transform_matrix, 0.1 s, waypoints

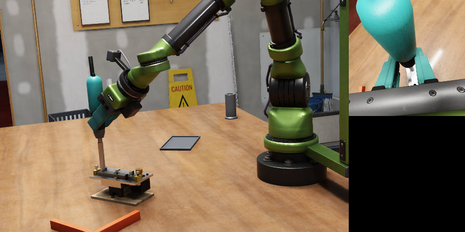R 456 -37 184, 51 -57 -65, -74 -67 0, 30. Camera 561 1185 455, -22 -95 -22, -97 24 -7
matrix: 0.432 -0.745 0.509 0.456 -0.480 -0.668 -0.569 -0.037 0.763 0.001 -0.646 0.184; gripper: 0.030

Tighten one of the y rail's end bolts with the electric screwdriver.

matrix: 0.435 -0.744 0.506 0.455 -0.485 -0.668 -0.565 -0.036 0.758 0.001 -0.652 0.178; gripper: 0.000
